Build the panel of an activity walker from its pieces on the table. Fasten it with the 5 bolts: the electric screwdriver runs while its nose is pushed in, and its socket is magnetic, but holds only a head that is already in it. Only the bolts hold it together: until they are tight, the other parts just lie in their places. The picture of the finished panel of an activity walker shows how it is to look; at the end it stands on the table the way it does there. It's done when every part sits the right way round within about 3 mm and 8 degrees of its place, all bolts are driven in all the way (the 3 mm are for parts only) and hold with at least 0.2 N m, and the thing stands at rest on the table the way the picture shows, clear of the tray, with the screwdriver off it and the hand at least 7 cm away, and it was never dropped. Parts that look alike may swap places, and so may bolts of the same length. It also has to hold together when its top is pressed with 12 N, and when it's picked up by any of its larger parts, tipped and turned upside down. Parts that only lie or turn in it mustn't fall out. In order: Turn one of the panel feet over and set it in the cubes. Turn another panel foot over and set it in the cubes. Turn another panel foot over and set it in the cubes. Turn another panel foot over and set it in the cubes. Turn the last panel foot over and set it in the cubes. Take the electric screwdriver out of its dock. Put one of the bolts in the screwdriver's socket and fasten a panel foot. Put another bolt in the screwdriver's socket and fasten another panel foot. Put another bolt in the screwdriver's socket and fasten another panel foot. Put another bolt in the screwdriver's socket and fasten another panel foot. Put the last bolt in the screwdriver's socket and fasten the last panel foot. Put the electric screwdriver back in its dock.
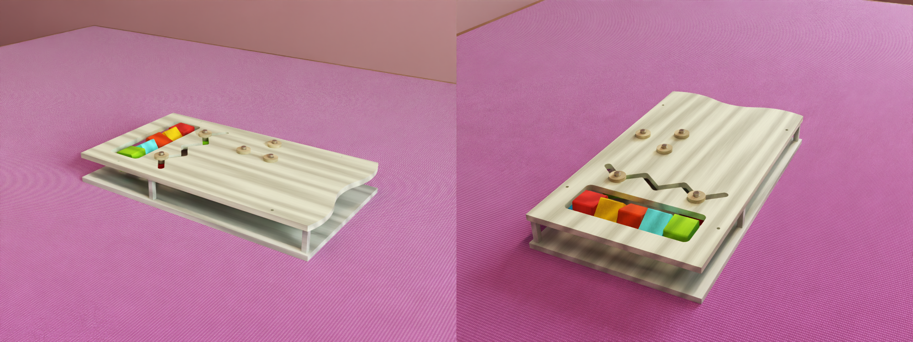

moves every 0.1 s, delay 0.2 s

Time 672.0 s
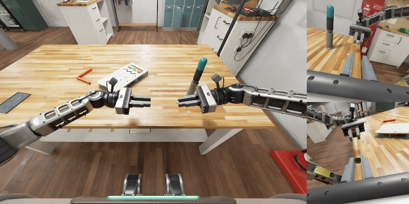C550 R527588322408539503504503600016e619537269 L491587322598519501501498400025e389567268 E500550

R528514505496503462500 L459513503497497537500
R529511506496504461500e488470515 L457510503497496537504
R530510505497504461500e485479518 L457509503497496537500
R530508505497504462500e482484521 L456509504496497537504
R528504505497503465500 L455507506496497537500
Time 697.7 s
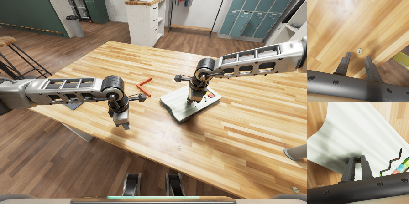C550 R545606339503598517518482597016e597518294 L468609308499600500517500401037e399546291 E500550

R499501499e501503500
hold
R500502499499500500500
R500501499498500500500
R500501499494500501500
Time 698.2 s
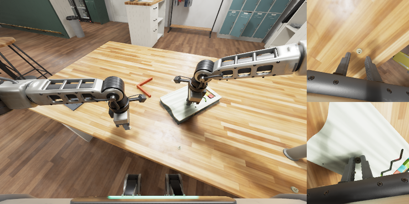C550 R545607339503599517518483597016e597520294 L468609308499600500517500401037e399546291 E500550

R500502500491500502500
R499503500489500502500
R499502500490500502500
R500502500494500501500
hold
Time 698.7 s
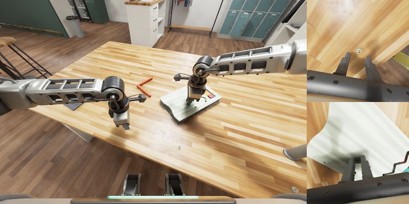C550 R544608339500600503518497598016e595521295 L468609308499600500517500401037e399546291 E500550

R500502499
hold
hold
hold
hold
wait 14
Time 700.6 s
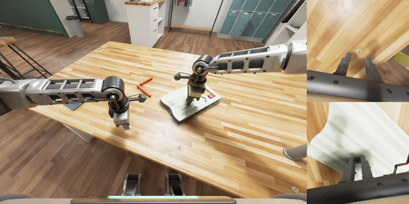C550 R545608339500600500518500598016e594522296 L468609308499600500517500401037e399546291 E500550

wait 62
R500501500500499500515 L500501500500500500488
R500501500500499500508 L502505500
R500500500 L503510499500500500489
R500494500 L503512498
R500488500 L502512498
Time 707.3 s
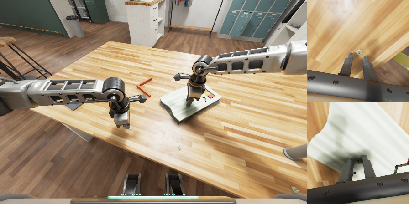C550 R544608339500600500517500599024e594523296 L469611308499600500517500401018e400547292 E500550

R500480500 L501511499
R500475500 L500509500500500499496
R501478499 L500506501
R501486499
R500493500 L501501500
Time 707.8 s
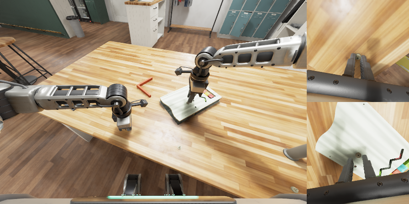C550 R545598338500600500517500599024e596518294 L470616308500600500517500401014e401549291 E500550

hold
hold
L500500500500500500486
hold
hold
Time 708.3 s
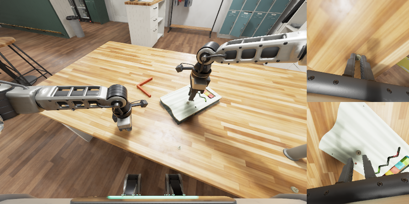C550 R545597338500600500517500599024e596517294 L470617308500600500517500401007e401550291 E500550

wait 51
L500499500
R498499499500500503500 L500494500
R495499498501500507504 L500487500
R490498495501499514500 L501475501
R485497492502498520500 L504466503500500497500
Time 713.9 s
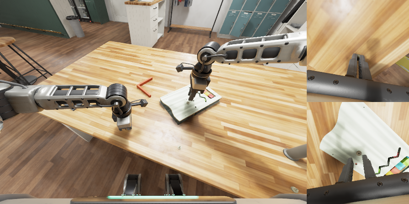C550 R544596338495600501517500599025e598518292 L470614308500600500517500401007e400548291 E500550

R481496490502498525500 L511463505501501489500
R478496489502498529500 L519467506501502480500
R476494488503497531500 L527477508502503471500
R476492488503497531500 L531486509502503465500
R477491488502497531500 L531490510503503463500
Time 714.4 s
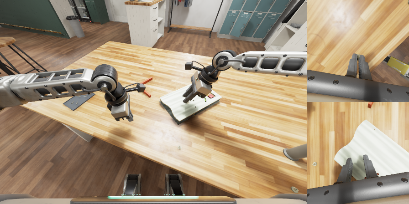C550 R533594333450587503512503599028e610528282 L478597311527596502514498401007e394545288 E500550

R477491488502497531505 L530490511503503463500e485518477
R479490489503498531500e508529484 L530489510504503463500
R480489489503498531500 L529488510504503462500
R481489488503497531500 L527488510503503462500
R482490487503497531500 L526488511503502464500
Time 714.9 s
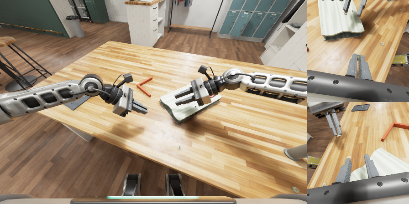C550 R521588327411546503506503600033e616542273 L494590315582558502505496400007e388555276 E500550

R485491489503498528500 L524488509503502467500
R488492491502498522503 L520488508503502471500
R491494494501498515500 L514490506502501478500
R494496496501499510496 L508494503501500486500
L504498501501500494500
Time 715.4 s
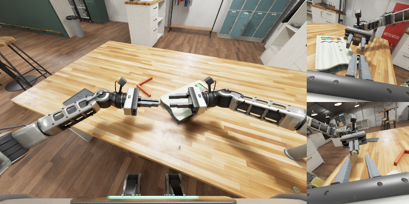C550 R514583321400504501501500600036e613558268 L505583320600505500500499400007e400578269 E500550

hold
L500500500
hold
R500500499
hold
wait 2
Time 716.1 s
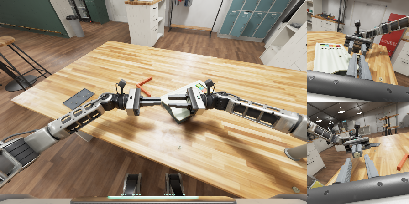C550 R514583321400500501501500600032e612560268 L506583320600500500500500400007e402580268 E500550

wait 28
R497500500500500500503
R493500499
R489499498500500500492
R487500498
R488500499500500500497
R490500500
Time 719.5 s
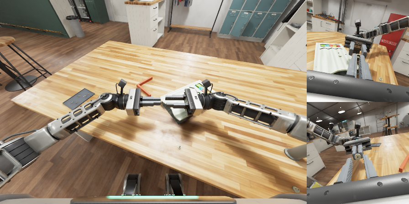C550 R510583320400500501501500600027e612560269 L506583320600500500500500400007e402580268 E500550

R493500501e496498505
R496500500
R498500500
hold
R500500500500500500503
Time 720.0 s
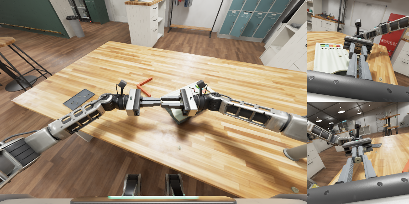C550 R506584320400500501501500600025e610561271 L506584320600500500500500400007e402581268 E500550

R500500500500500500475
hold
hold
hold
hold
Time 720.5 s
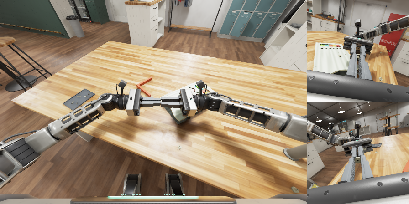C550 R506584320400500501501500600016e609562271 L506584320600500500500500400007e402581268 E500550

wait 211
L500500500500500500514
L500500500500500500512
hold
hold
R502500500 L498500500
R507500500 L493501500
R514500503500500498500 L483501500
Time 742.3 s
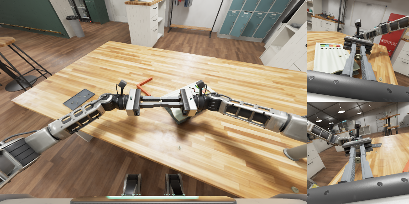C550 R506584320400500501501500600016e610561271 L506584320600500500500500400019e402581268 E500550

R522502508499501494500 L470502500500500501500
R528506515497503487500 L460503503499500504505
R530510524494505477500 L454507509499499512500
R531512532492507470500 L453509515498499521500
R533512537492508467500 L454512520497498530500
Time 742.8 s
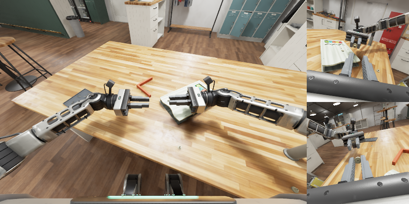C550 R517585325401514503504503600016e613556269 L492585321600505500500499400024e395577264 E500550

R535512538492509466500 L453514524497497535503
R537511538492509466500 L451514524497497537500
R538510538492508465500e482462528 L450514523497497538503
R538509537492508465500 L451514522497496538500
R537509536492509466500 L452513523497496538503
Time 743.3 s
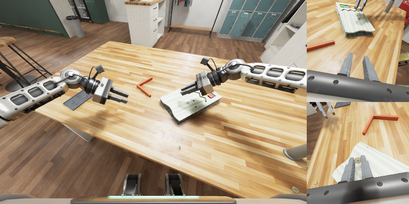C550 R537593346433573510525510596016e611533282 L463593334576565503507496400030e384554271 E500550

R537508534491509466500 L452511524496497539500
R536507532492508467500 L453510524496497537503
R529509528493507471500 L457512521497497534500
R521512520495505478500 L464516516498498528500
R512516511497502487500 L477521509499499518500
